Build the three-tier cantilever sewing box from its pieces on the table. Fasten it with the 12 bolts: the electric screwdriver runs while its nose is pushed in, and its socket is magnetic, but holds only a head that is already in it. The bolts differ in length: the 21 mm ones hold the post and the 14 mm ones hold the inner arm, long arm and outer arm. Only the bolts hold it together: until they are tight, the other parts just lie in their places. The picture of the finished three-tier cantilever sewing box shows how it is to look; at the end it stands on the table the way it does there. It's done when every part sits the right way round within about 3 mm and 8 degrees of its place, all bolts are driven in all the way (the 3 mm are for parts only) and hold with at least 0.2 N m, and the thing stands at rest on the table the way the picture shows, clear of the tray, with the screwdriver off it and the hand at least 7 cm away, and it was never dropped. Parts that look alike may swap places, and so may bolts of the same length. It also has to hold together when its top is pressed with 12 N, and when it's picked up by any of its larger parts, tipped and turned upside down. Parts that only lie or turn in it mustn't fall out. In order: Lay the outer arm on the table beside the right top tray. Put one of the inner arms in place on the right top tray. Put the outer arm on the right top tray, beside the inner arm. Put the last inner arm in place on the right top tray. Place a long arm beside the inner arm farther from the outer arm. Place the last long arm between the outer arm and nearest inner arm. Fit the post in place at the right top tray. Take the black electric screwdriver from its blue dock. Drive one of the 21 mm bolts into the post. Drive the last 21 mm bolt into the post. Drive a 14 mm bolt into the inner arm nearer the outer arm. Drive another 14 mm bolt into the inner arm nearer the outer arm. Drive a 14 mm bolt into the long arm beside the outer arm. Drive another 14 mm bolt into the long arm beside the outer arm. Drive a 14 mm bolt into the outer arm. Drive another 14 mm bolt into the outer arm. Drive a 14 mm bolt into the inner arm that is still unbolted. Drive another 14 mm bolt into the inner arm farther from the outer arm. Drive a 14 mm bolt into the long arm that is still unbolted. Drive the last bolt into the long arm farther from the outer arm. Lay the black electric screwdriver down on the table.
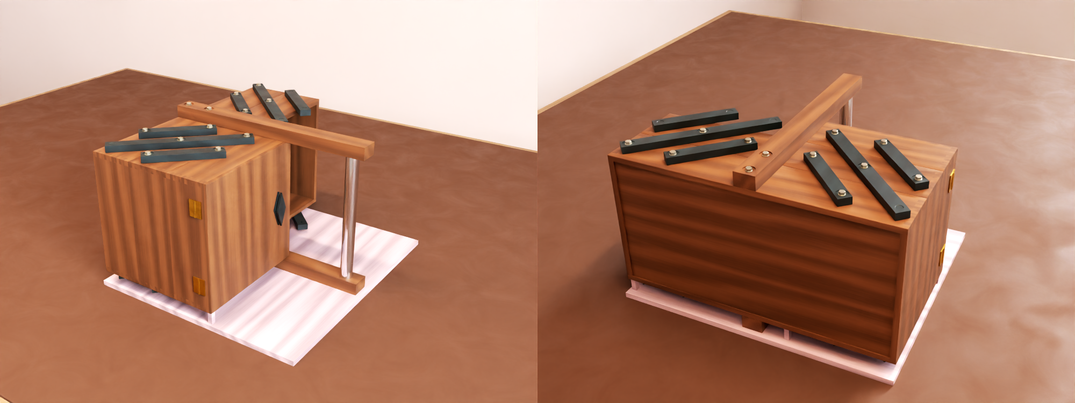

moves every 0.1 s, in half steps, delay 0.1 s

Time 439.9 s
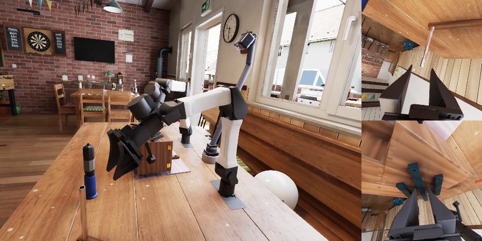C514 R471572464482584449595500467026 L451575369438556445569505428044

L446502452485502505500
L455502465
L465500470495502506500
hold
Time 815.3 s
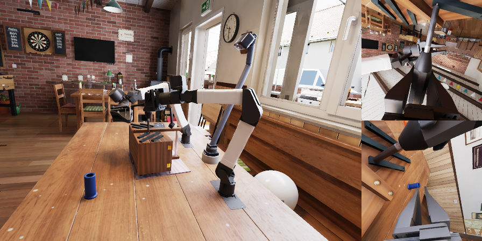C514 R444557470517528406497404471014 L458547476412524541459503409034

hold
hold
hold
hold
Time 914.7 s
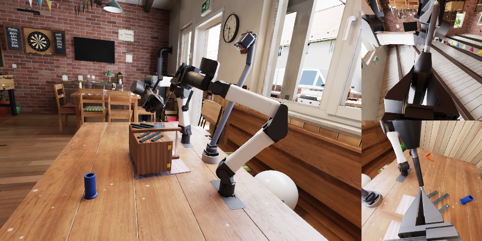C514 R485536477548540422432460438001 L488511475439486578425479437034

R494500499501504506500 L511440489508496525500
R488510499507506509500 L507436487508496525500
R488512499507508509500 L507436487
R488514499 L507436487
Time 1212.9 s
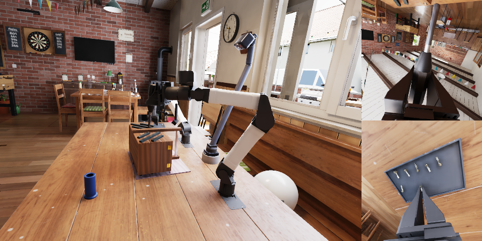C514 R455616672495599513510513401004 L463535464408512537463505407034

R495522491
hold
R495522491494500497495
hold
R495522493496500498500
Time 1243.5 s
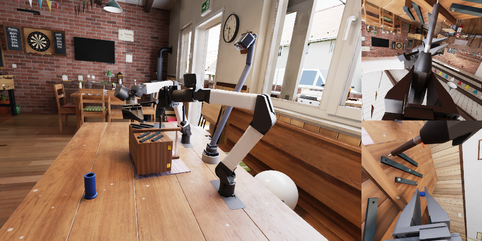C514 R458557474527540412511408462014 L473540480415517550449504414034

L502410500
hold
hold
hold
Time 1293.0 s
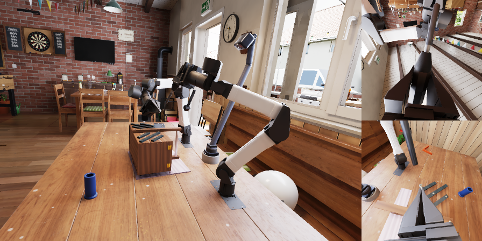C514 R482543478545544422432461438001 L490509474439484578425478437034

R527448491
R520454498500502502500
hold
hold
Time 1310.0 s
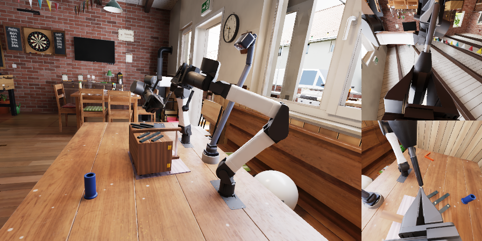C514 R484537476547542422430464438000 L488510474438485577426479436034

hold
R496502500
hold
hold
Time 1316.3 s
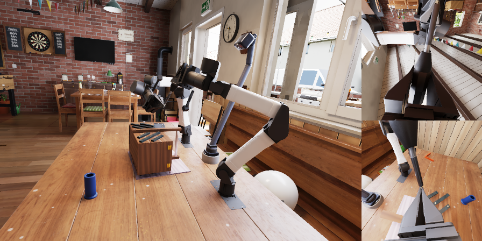C514 R484536476548540422431463438001 L489510474438485577426479437034

R511460507
R515456510484494498500
R521450514478490500500
R523448514476488502500
R523450514
R519454514480490502500
R513458509486496499500
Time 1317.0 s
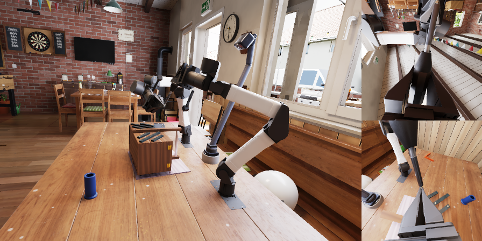C514 R484536476548540422431462438001 L489510474438485577426479437034

R513460507488496497500
R520460504490496495500
R526454505486492495500
R529448507480488494500
R531446509478486496500
hold
R530452505484490494500
R524458502489494493500
R520460504488494495500
R515460508486494499500
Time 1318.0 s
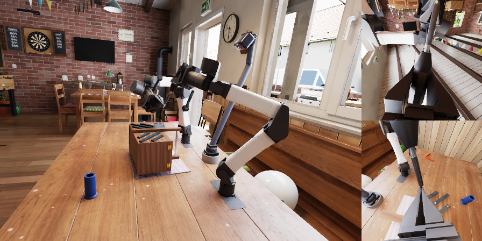C514 R485536476548540422431462438001 L489510474438485577426479437034

R513460507486494503500
hold
hold
hold
R515460508
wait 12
L492490497502496504500
R523450508482492500500 L488506497500496500500
R533434511476488496500 L482528498497494492500
R545416517470482495500 L474548497494492483500
R554400521465478492500 L468570499492492477500
R564388524459474490500 L464586498489492471500
R569378529455472489500 L464598496487490467500
R573374529453470489500 L464600496487490465500
L464600494
hold
R571378531455470489500 L466596495489490467500
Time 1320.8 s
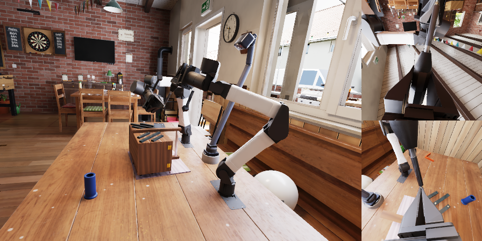C514 R485536476548539422431462439001 L488512475438487578425479437034

R554406523465478492500 L477560494494492479500
R531444515478488498500 L489510491500494498500
R515470508490494501500 L501474490505496511500
R504490502498500504500 L513446489508496521500
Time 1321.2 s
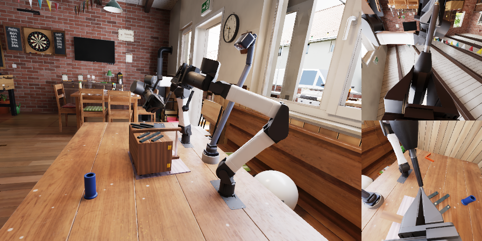C514 R485536476549539422431462438001 L488511475438486577425480437034

R496502500501502506500 L513436489508496525500
R492510497505504507500 L511434489507496527500
R490514497505506509500 L509434487
L510434485
R492510497
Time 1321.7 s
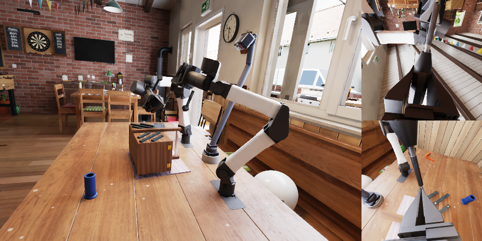C514 R485537476548541422431463438001 L489509474438484577426479436034

R494508497503504506500
hold
hold
hold
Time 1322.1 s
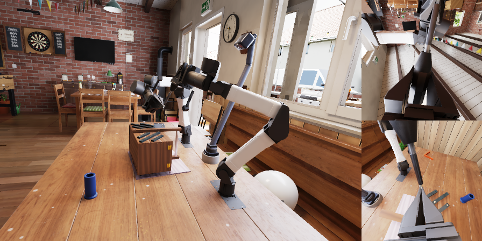C514 R484538476546543422431462438001 L489509474438484577426479436034

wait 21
R494510499500500502500
R488528503496498502500
R473554509495496508500
R452584521498500518500
R428602539503504528500
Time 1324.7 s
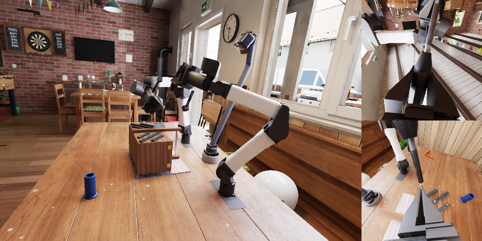C514 R483541477546543422432461438001 L489509474438484577426479436034

R410608557506508537500
R400608576510508545500
R399604588513508552500
R403600601515506552500
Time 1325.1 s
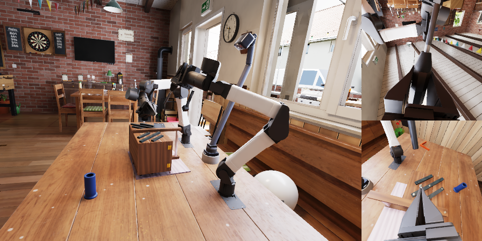C514 R469552486533550420435451442001 L489509474438484577426479436034

R413596610519502550500
R420594619523500547500
R425590625526496545500
R433590630528494541500
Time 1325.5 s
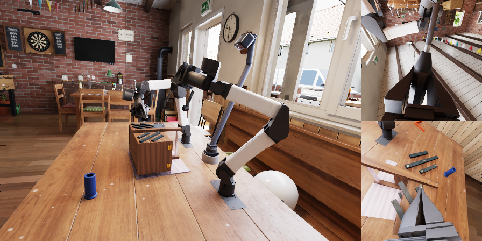C514 R456561501516561422444440442001 L489509474438484577426479436034

R441590631530492539500
R446590633530488537500
R452588636533486533500
R456584640533484531500
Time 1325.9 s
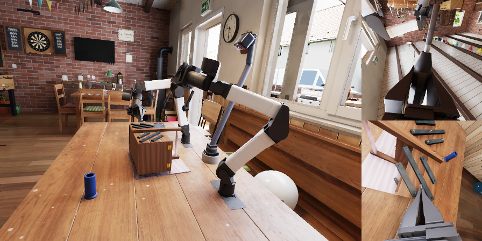C514 R446570518503571429456437436001 L489509474438484577426479436034

R455578644535482532500
R459568649535480534500
R465564653535478532500
R470560656535476530500
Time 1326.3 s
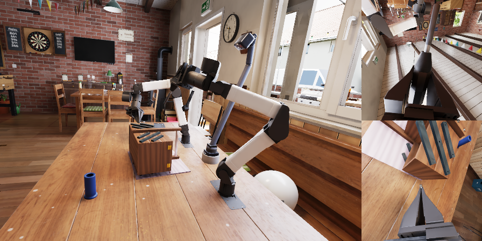C514 R440579537496579439467442426001 L489509474438484577426479436034

R476558656535474528500
R482558655536472524500
R488556656534470520500
R492552658534468518500
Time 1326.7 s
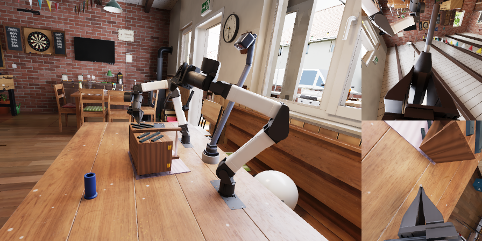C514 R437586557490586450478449417001 L489509474438484577426479436034

R496548660535468516500
R500546663535468516500
R502546665535466516500
R506546665535466514500
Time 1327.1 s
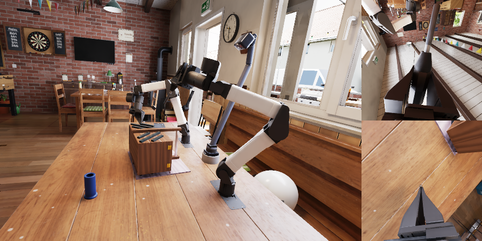C514 R436592578488591461490460409001 L489509474438484577426479436034

R512546666535466512500
R516546666535466510500
R519544669535466508500
R519540671536466506500
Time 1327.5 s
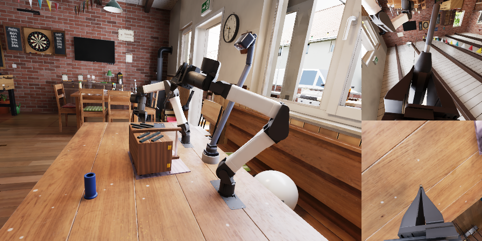C514 R439598599488595472501472404001 L489509474438484577426479436034

R523538673536466506500
R527534674534466503500
R535532674534466501500
R539532673534466499500
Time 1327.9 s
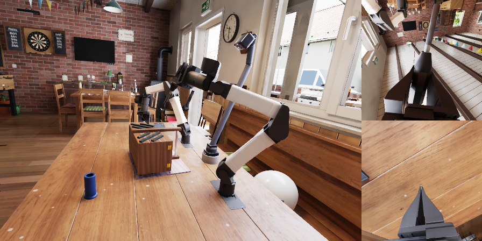C514 R444602621490598483511485402001 L489509474438484577426479436034

R543534671532466497500
R548534668533466495500
R550534664531468493500
R553538652529472493500
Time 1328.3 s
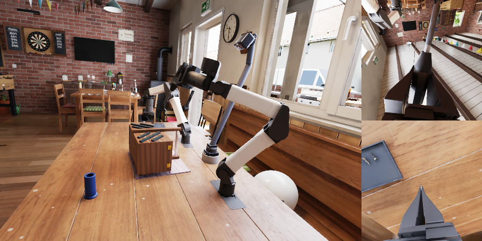C514 R452606642492600494521496402001 L489509474438484577426479436034

R554550626521478490500
R547560595515484491500
R532564563
R519564536505492494500
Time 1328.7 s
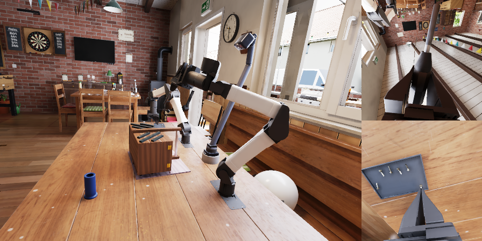C514 R459612656496600502527503404001 L489509474438484577426479436034

R512560517
R507552507
hold
hold
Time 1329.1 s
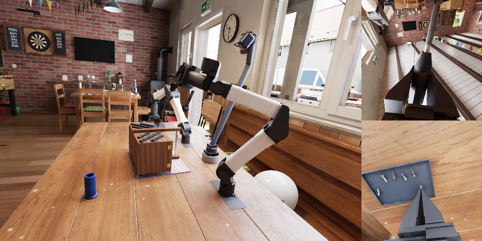C514 R460617658496600502528503404001 L489509474438484577426479436034

hold
hold
hold
hold
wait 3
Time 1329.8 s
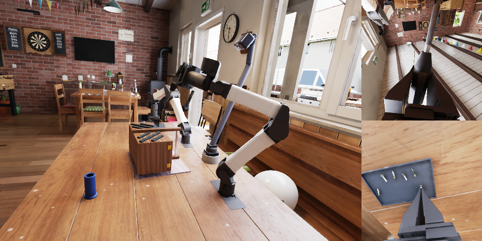C514 R460617658496600503528504404001 L489509474438484577426479436034

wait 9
R508524501499498494515
R508524501499498494506
hold
hold
R508524501496498496504
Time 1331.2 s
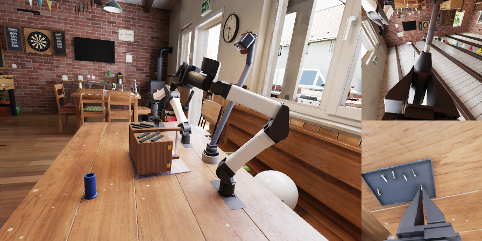C514 R460617658496600503528504404005 L489509474438484577426479436034

hold
R508522501
R497500506504500500500
R482466516513502509500
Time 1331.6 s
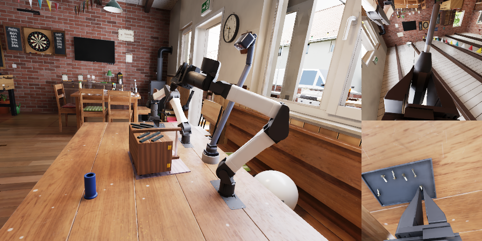C514 R460617658496600503528504404007 L489509474438484577426479436034

R476448520517502512500
R476444522519502514500
R478440524
R478440524519504512514
R480448522517504512500
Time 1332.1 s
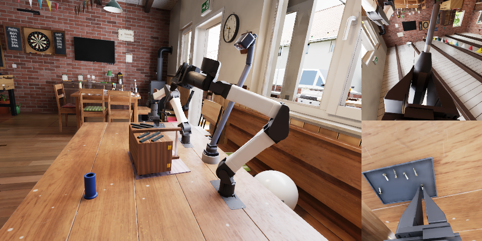C514 R458614659494600505529507404007 L489509474438484577426479436034

R482456518
hold
R484462515
hold
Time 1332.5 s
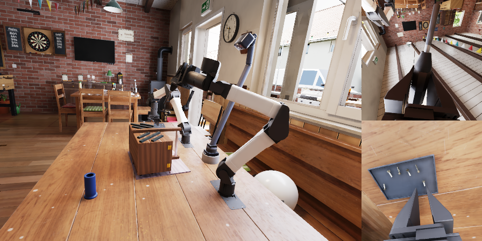C514 R458613659492599507528509404021 L489509474438484577426479436034

hold
hold
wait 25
R486466515511502507497
R489468511509500507500
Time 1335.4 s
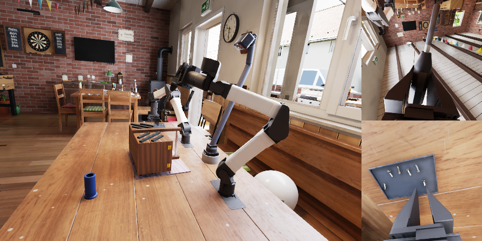C514 R458613659492599507528509404018 L489509474438484577426479436034

R495472506508500505500
R500494502502500502500
R504524498494500495500
R504538496493500493500
R505542494491500493500
R505544492
R505540492491500493500
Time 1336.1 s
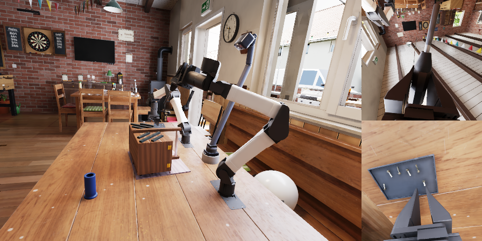C514 R458615659494600506528507404018 L489509474438484577426479436034

R503528494
R501522494
R500522496494500497488
hold
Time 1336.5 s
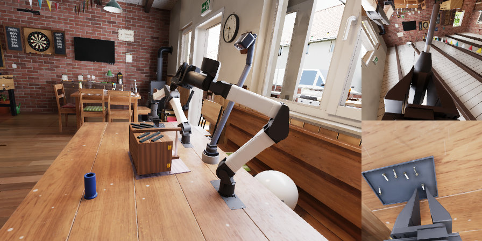C514 R458617659495600504528505404018 L489509474438484577426479436034

hold
hold
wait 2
R498518498496498498495
hold
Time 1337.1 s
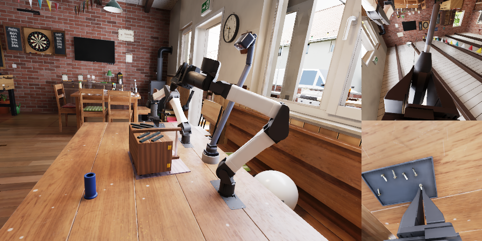C514 R459617658495600503528505404003 L489509474438484577426479436034

hold
hold
hold
hold
